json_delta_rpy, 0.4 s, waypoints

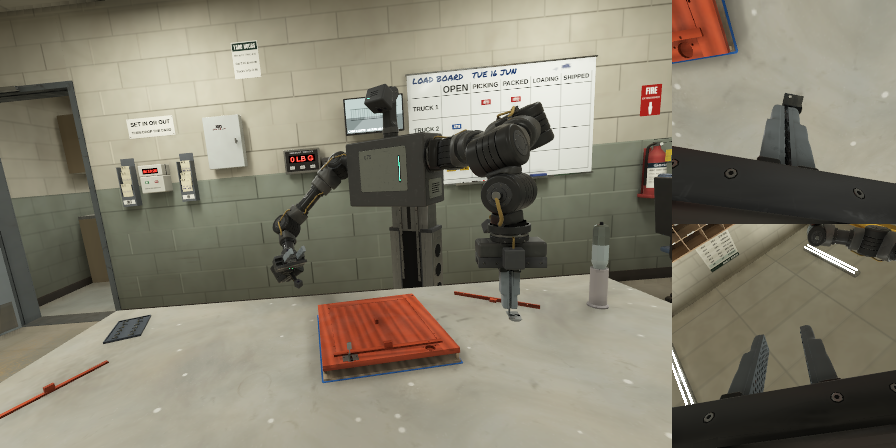R 526 -110 176, 28 79 54, -94 33 0, 34. L 576 542 154, 0 0 -100, -40 91 0, 2. Base. Camera 1211 676 428, -74 -65 -16, -65 76 -9

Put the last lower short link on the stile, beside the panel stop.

{"right": {"position": {"x": -1.8, "y": -3.9, "z": 0.4}, "rotation": {"roll": 0.0, "pitch": -0.1, "yaw": -0.5}}, "left": {"position": {"x": 17.6, "y": -48.7, "z": -12.0}, "rotation": {"roll": -0.2, "pitch": -0.2, "yaw": -19.8}, "grip": 0.00}}
